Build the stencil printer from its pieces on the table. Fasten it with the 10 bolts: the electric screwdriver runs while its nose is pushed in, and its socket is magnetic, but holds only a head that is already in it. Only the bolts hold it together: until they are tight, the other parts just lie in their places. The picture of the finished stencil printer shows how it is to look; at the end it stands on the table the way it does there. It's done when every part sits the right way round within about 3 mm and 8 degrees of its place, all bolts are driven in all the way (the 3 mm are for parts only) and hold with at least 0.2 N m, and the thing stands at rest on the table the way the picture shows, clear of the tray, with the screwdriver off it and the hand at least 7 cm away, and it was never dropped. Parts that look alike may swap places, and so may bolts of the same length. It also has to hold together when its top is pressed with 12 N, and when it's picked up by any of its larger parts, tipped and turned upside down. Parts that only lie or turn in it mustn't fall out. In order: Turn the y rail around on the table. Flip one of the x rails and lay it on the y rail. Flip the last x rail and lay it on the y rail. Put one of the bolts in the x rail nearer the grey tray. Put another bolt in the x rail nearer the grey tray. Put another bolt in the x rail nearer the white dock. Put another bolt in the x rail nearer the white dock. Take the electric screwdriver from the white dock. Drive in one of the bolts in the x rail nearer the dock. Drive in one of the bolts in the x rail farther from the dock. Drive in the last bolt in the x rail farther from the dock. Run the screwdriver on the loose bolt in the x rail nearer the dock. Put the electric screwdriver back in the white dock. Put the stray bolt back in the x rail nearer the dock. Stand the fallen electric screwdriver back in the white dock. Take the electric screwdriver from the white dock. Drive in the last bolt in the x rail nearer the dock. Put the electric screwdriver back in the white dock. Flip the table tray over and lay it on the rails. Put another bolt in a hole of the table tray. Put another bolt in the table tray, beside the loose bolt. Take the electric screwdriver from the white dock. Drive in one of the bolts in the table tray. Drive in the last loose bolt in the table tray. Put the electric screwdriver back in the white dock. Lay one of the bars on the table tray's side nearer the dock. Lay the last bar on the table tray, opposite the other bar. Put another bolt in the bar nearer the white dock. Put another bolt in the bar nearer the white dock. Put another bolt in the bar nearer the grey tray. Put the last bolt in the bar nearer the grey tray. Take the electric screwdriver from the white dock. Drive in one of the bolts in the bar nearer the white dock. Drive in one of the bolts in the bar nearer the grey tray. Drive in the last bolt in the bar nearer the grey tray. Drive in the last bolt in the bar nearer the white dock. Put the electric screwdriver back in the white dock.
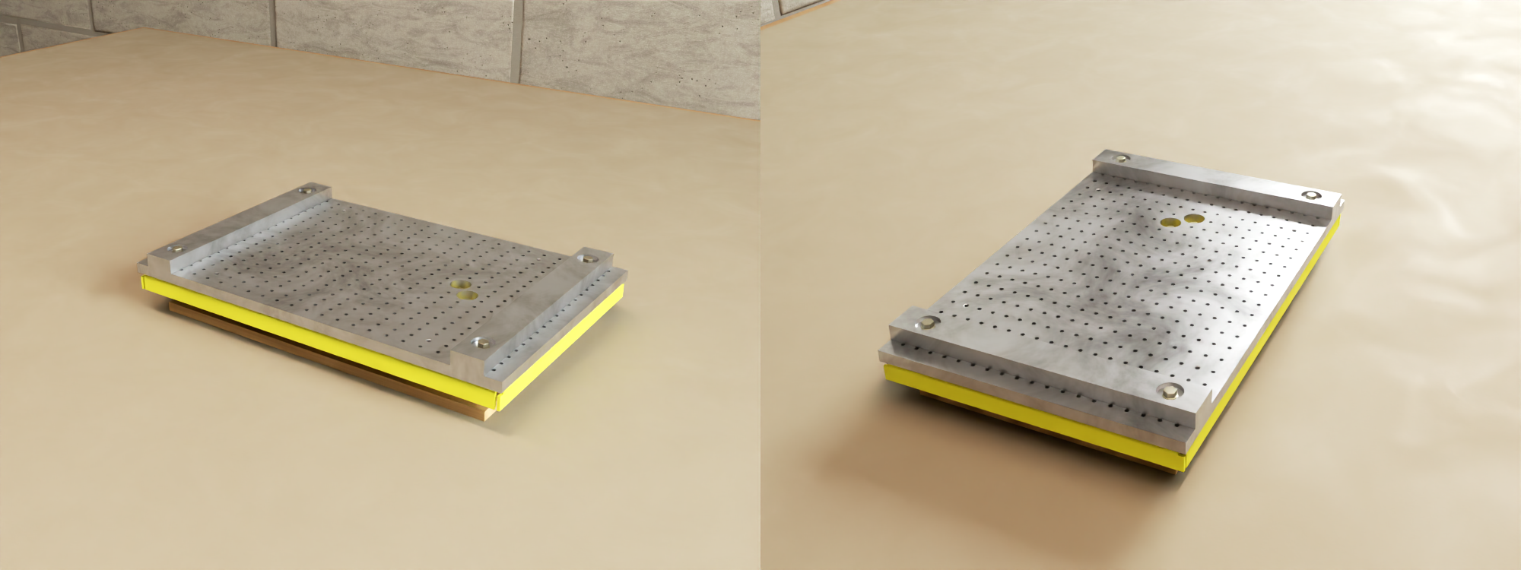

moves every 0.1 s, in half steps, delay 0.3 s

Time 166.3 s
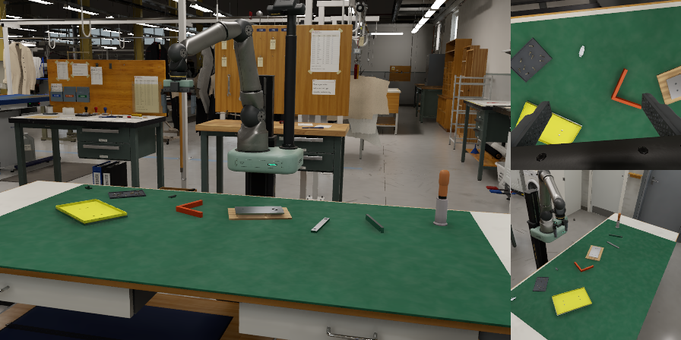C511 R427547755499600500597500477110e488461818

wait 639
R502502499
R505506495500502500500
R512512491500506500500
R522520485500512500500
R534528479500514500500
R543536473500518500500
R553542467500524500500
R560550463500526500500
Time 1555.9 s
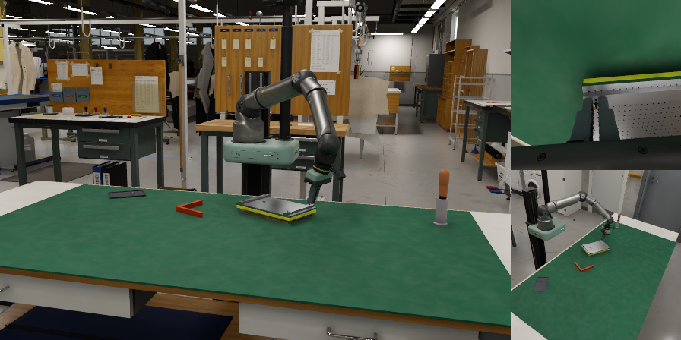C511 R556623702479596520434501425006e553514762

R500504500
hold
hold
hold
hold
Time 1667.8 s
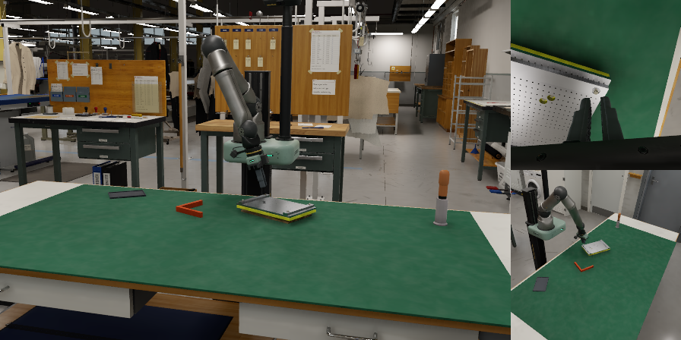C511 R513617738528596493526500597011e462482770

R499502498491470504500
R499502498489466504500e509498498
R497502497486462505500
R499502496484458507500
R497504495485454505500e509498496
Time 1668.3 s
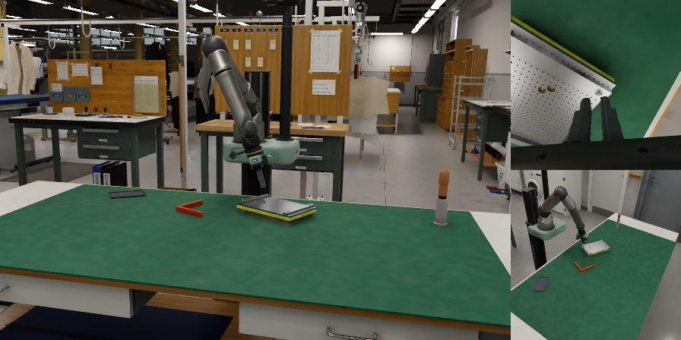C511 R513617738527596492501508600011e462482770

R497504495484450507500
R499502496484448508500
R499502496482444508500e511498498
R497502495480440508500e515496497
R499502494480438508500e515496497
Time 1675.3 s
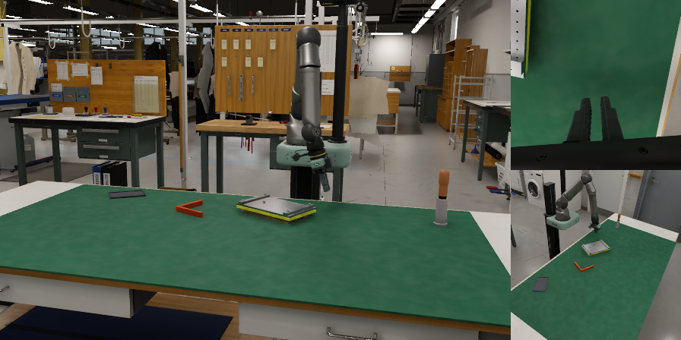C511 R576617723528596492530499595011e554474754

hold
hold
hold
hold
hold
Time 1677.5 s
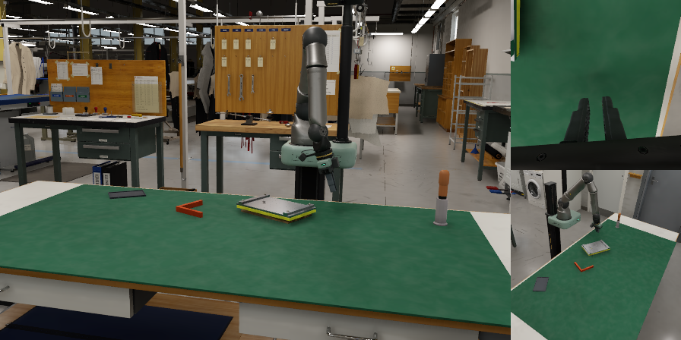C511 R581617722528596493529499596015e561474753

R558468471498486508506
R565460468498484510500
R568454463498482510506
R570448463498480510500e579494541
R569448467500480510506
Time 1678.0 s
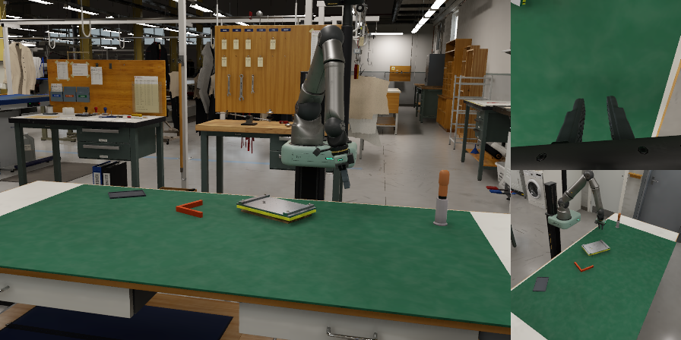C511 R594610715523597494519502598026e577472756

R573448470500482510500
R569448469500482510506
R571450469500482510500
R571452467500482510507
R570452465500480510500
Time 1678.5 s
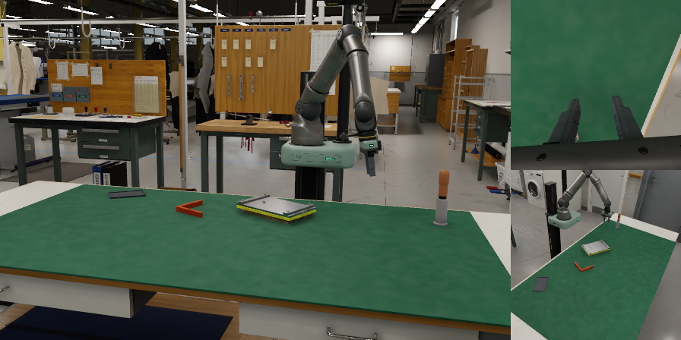C511 R612597707515599496502504600038e596470767

R570452465500480508505e538520503
R569454467500482508500
R571458467500486508503
R570466465501488506500
R574476466501490504500
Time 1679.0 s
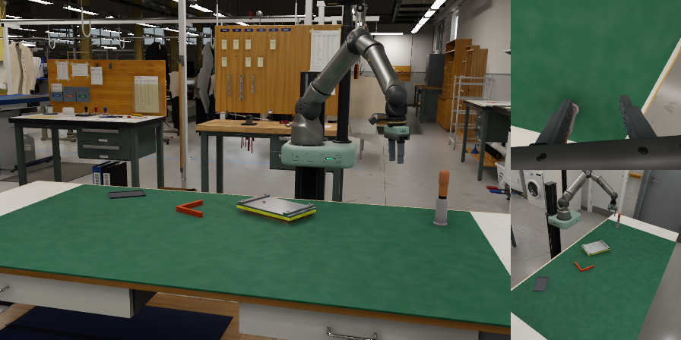C511 R634582697505600498481503598056e607473770

R574486466501494502500
R572492466
R566498466500498500500
R560500473e528554476
R551502477
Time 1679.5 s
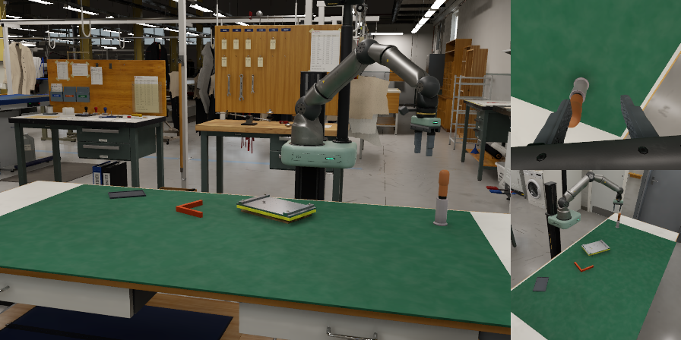C511 R654574687500600500472500596059e616484765

R537502482
R524502487
R514500491
R507500496
hold
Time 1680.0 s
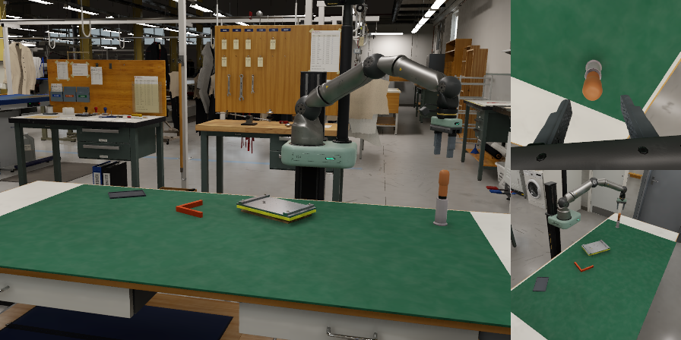C511 R668575681500600500471500596059e622498758

hold
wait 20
R500504500
R500516498
R502532499500500500496
R502548500
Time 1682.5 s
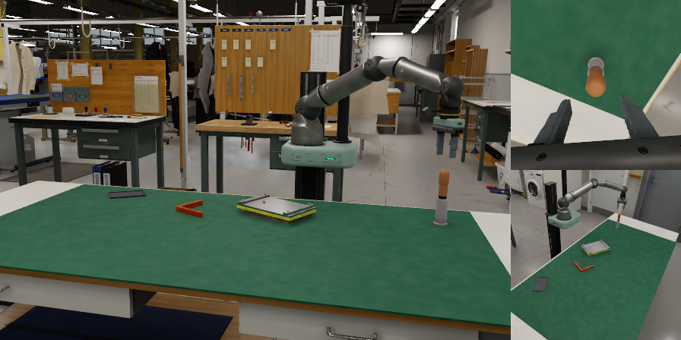C511 R669575680500600499471501596059e623500757

R499558504499500498497
R500562502
R502558500
R502554500
R500544500
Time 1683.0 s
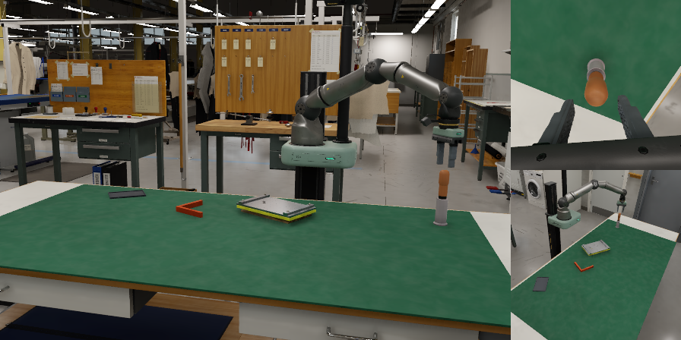C511 R669583680500600499471501596052e624503756

R500534500e510518500
R500526500
R500514500
R499504498
hold
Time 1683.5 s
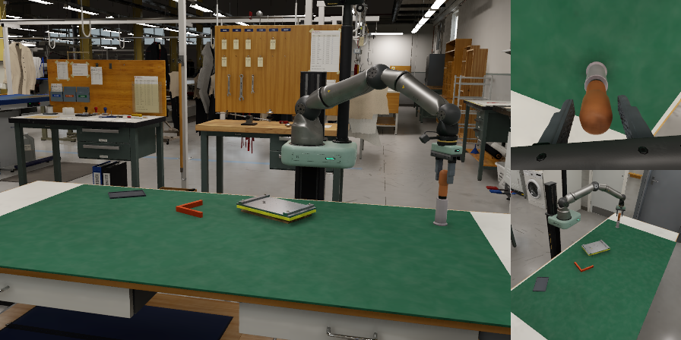C511 R670597680501600499472501596052e626509755

hold
hold
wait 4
R500502500500500500460
R500502500500500500460
R500500500500500500463
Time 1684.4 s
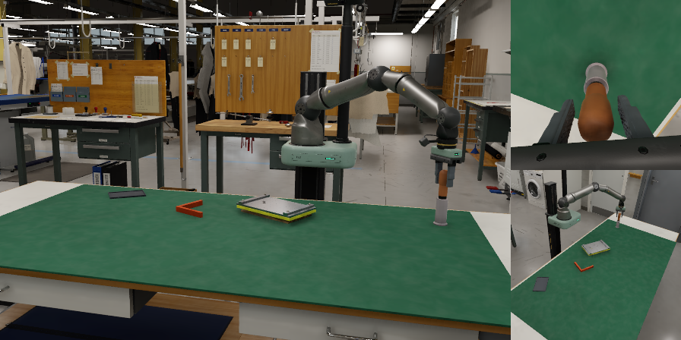C511 R670600680501600499472501596052e627510754

hold
R500500500
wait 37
R500496500
R500492500
R500480500
R500466498500500502500
R502450500501500502500
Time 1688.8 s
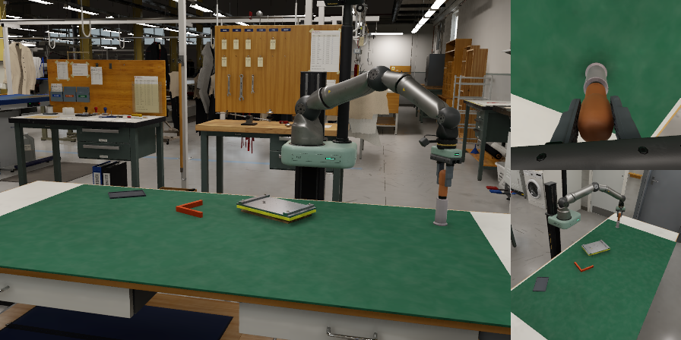C511 R670600680501600499472501596035e627510754

R501438502
R500424502
R498416500
R487424501
R474438504
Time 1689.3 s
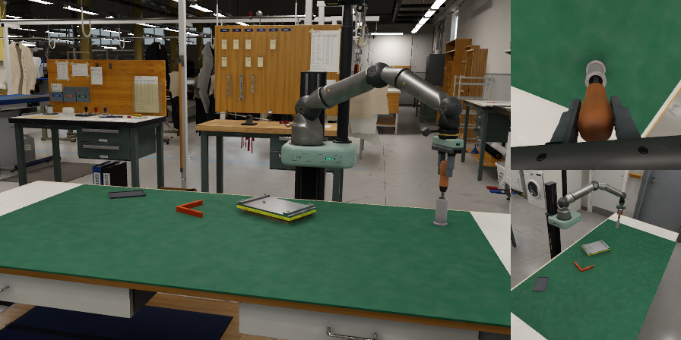C511 R670590680500600499471501596035e625506755

R453456509
R433476513e475442527
R416490509
R407498503
R402506496
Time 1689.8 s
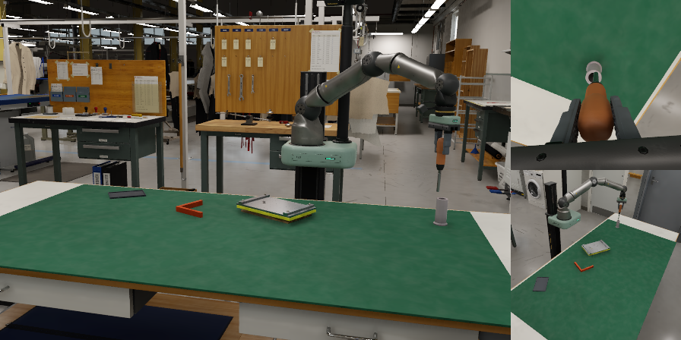C511 R664572681500600499471501596034e620494759

R402510489
R402508489e466478496
R399508491
R403510494
R405514494
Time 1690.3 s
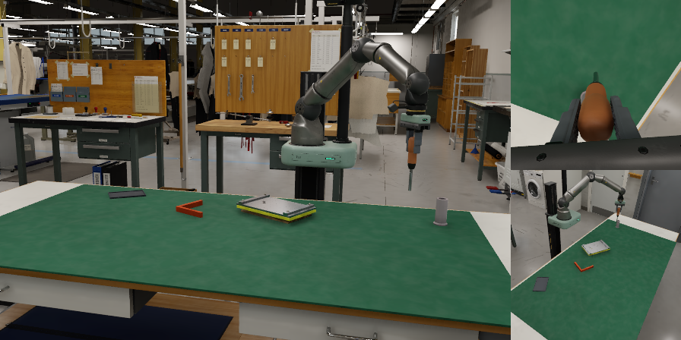C511 R641572682500600499471501596034e610482762

R410520497
R413528502e473492492
R417530513
R418528526
R416518536
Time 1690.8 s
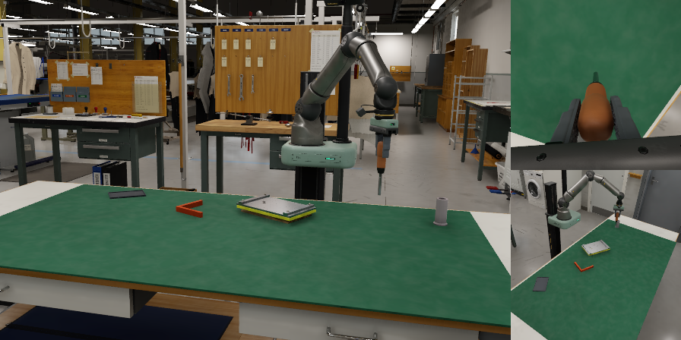C511 R611576679500600499471501596034e599477760

R414510541e465474516
R413502545
R415496548
R417494546
R420496545e467478519
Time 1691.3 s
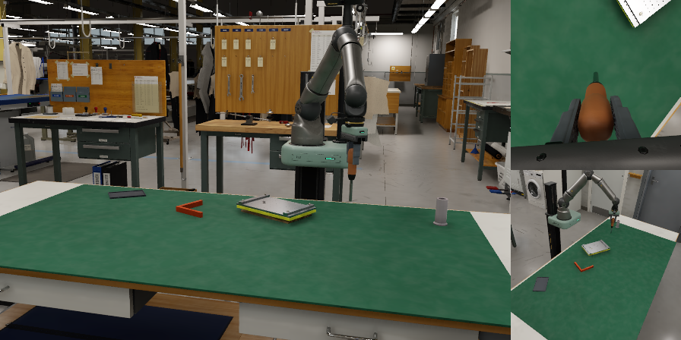C511 R587583687500600499471501596034e590472761

R429496539
R438496535
R455498526
R472500516
R488500507
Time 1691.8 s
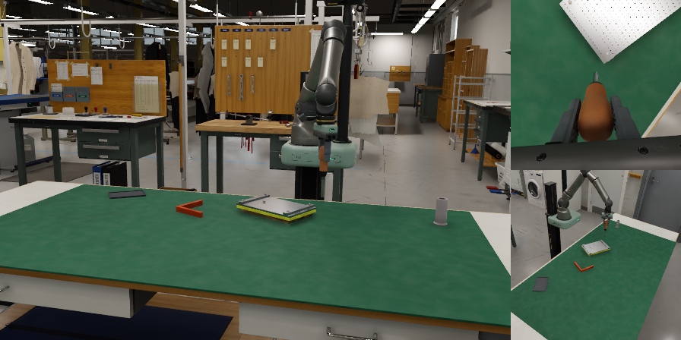C511 R565583699500600499471501596034e580465767

hold
R500498500
hold
hold
hold
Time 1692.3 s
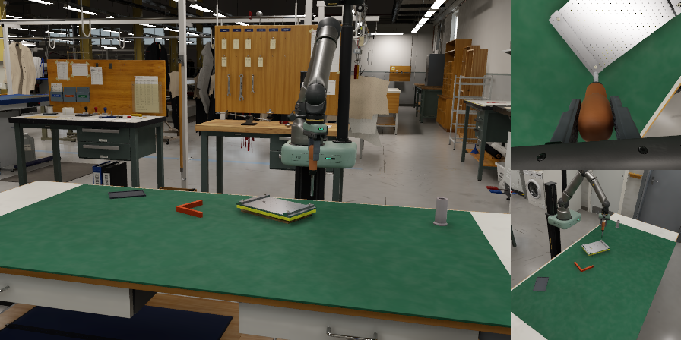C511 R558583703500600499471501596034e576463768

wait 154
R500500500
R498506500
R494514499
R493522496
R493524496
R494522499
R498516500
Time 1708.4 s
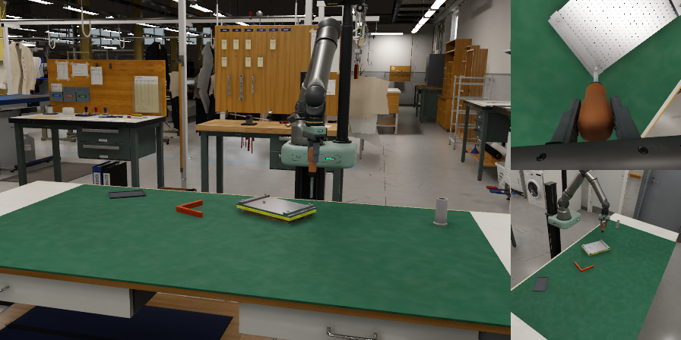C511 R557585703500600499472501596034e576464767

R500508502
R500504502
hold
R500502500
hold
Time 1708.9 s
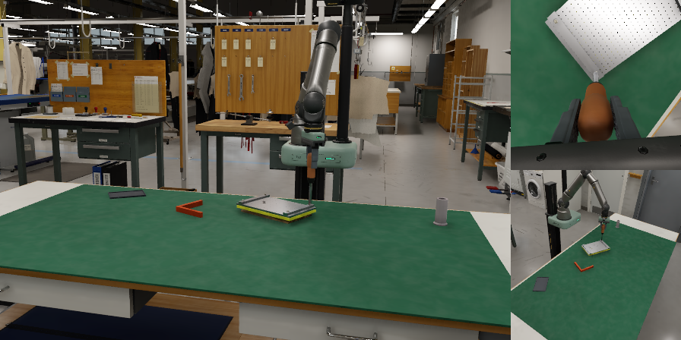C511 R556590702500600499471501596034e576466763

R500504500
hold
R500504500
R500504500
R500506500
hold
R500506500
R500506500
R500506500
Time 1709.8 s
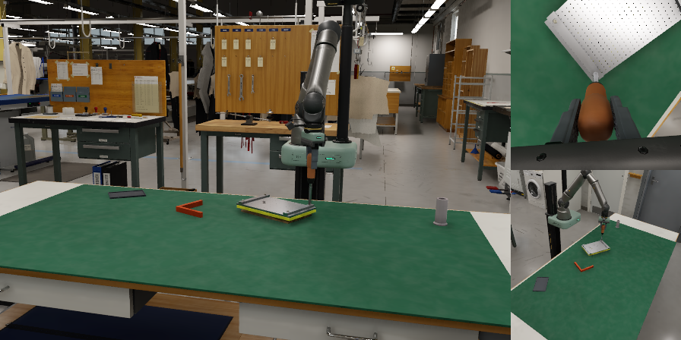C511 R556590702500600499472500596034e576467763

hold
R500506500
hold
hold
R500506500e507504496
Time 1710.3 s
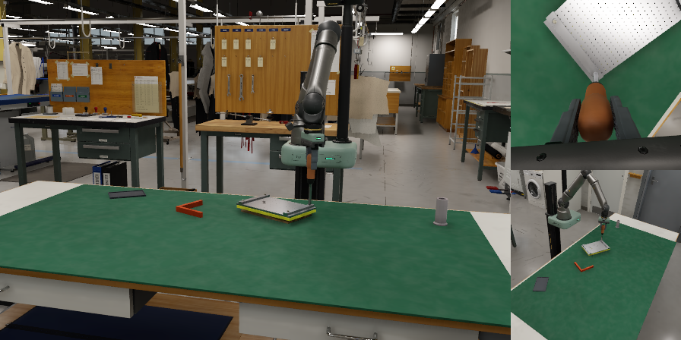C511 R556591702500600500472500596034e575467762

hold
hold
R500506500
R500508500
hold
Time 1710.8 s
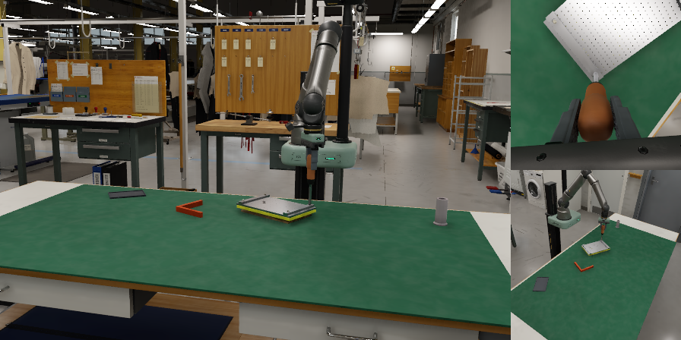C511 R556591702500600500472500596034e576467762

R500508498
hold
R502508500
hold
hold
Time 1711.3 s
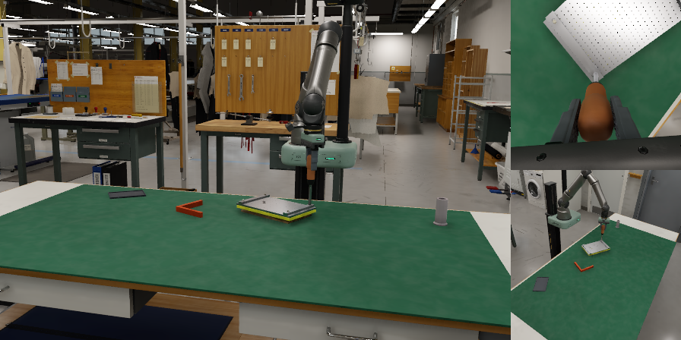C511 R556592702500600500472500596034e576467762

hold
R500508500
hold
R500508500
R500508500
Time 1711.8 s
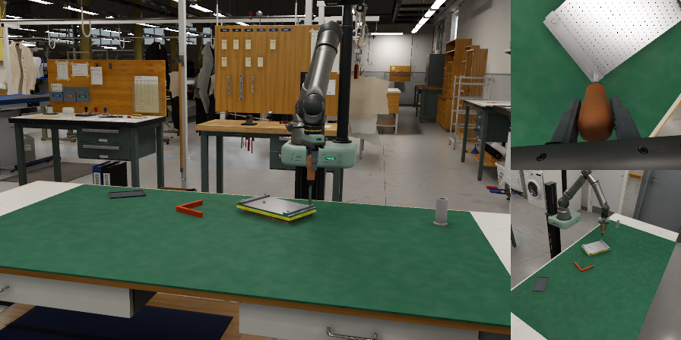C511 R556592702500600500472500596034e576468762

hold
R500510500
hold
R500510500
hold
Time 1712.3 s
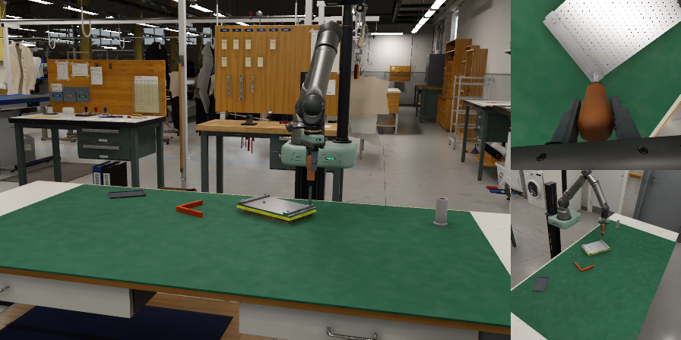C511 R556592702500600500471500596034e576468761

hold
R500510500
hold
R500510500
hold
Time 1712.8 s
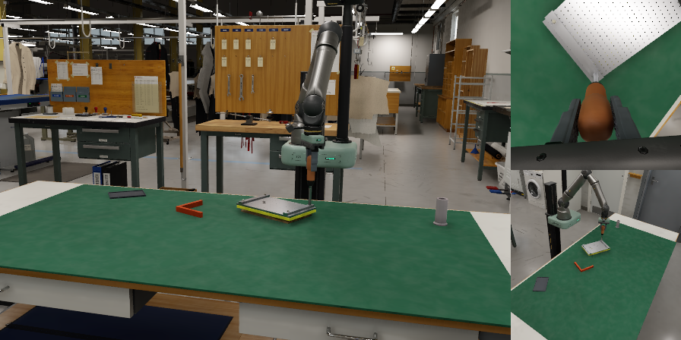C511 R556593702500600500471500596034e576468761

R500510500
hold
R500510500
hold
hold
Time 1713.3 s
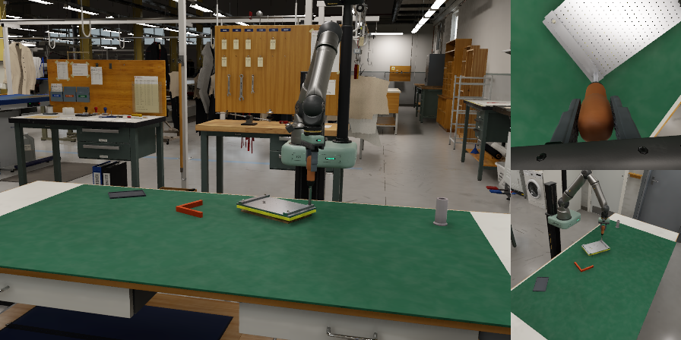C511 R556593702500600500471500596034e576468761

hold
hold
hold
hold
hold
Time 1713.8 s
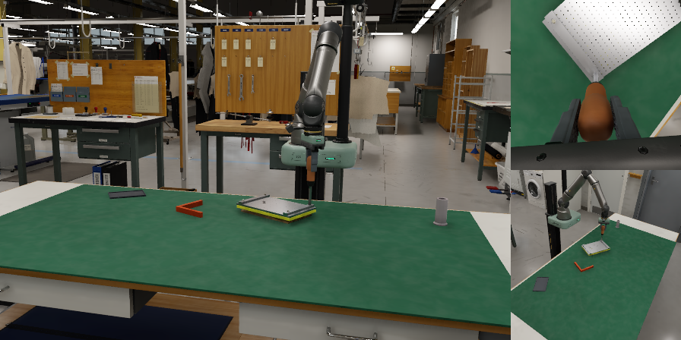C511 R556593702500600500471500596034e576468761

hold
hold
hold
hold
hold
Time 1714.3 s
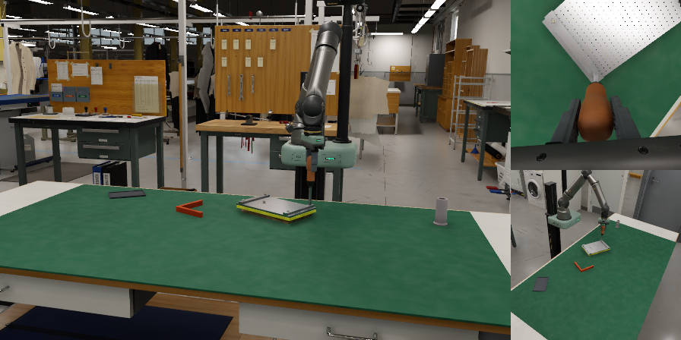C511 R556593702500600500471500596034e576468761

hold
hold
hold
hold
hold
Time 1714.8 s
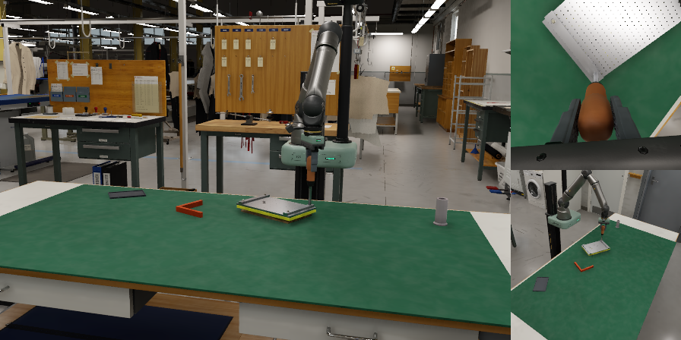C511 R556593702500600500471500596034e576468761

hold
hold
hold
hold
hold
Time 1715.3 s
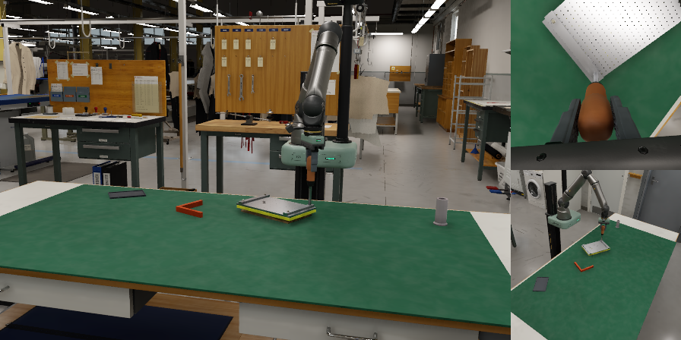C511 R556593702500600500471500596034e576468761

hold
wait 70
R500506500
R500504500
R500500500
R500498498500498500500
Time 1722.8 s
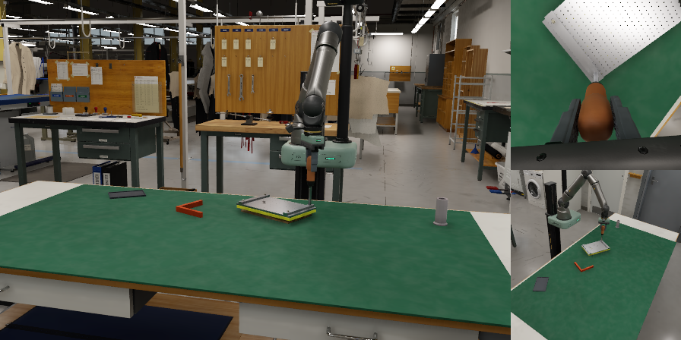C511 R556593702500600500472500596034e576468761

R500498500500494500500
R500500500498492500500
R500498500498492500500
R500498500500494500500
R500496500500496500500
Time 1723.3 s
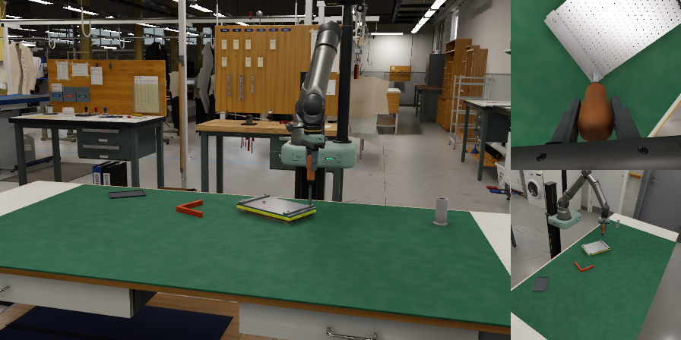C511 R556592702500600500469500595034e576468762

R500494500
R502492500
R502492500
R500494500
hold
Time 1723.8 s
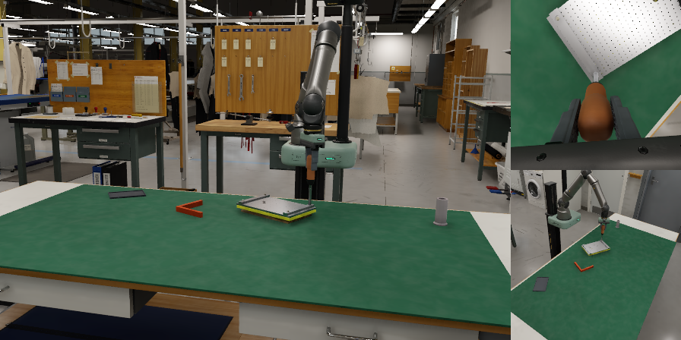C511 R556591702500600500465500594034e575467762

R500496498
hold
hold
hold
hold
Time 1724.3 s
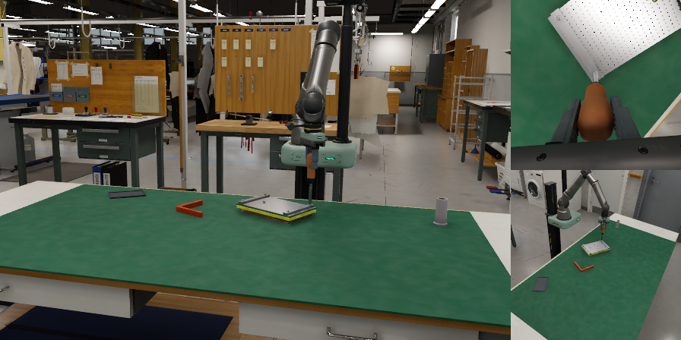C511 R556590702500600499465501594034e575467763

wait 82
R500494502
R500488502
R494482507
R485478513
R474480525
R465482537500502500500
R454488547500504500500
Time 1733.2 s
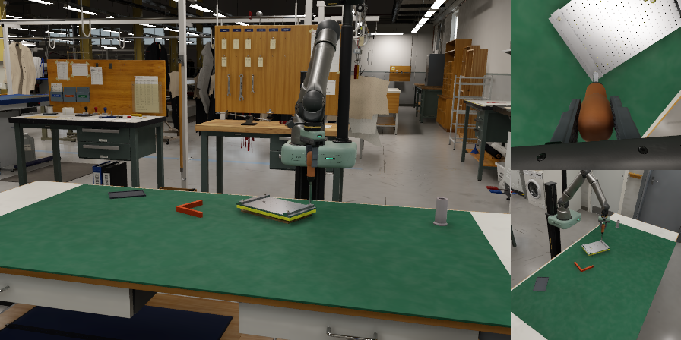C511 R556588703500600499465501594034e575465764

R446494553e479484526
R444498555500502500500
R442498556500504500500
R440496556
R442494554500502500500
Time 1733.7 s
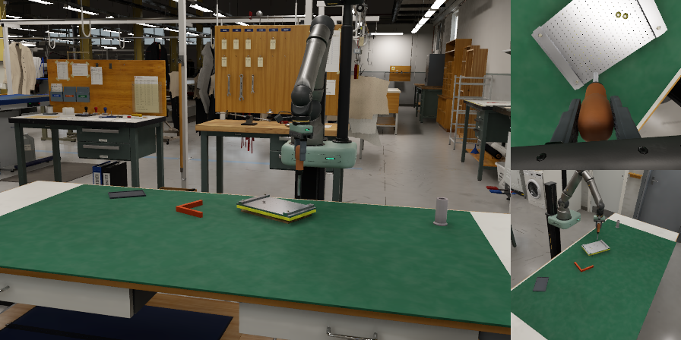C511 R544585714500600499467501594034e570460772

R442494554500504500500
R442496552
R448498547502502500500
R455496541
R468496530500502500500
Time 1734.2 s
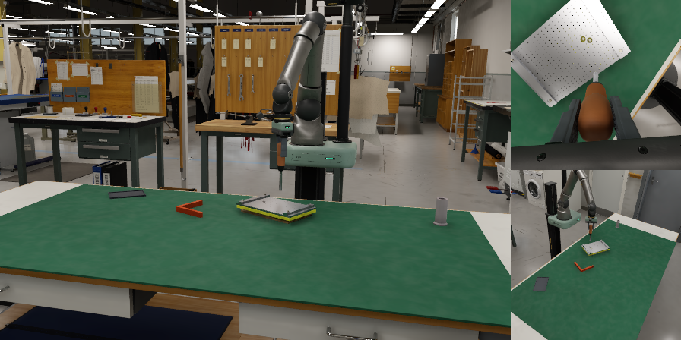C511 R528584729500600499470501595034e561457779

R481498518
R492500508
R498498501
Re507502496
hold
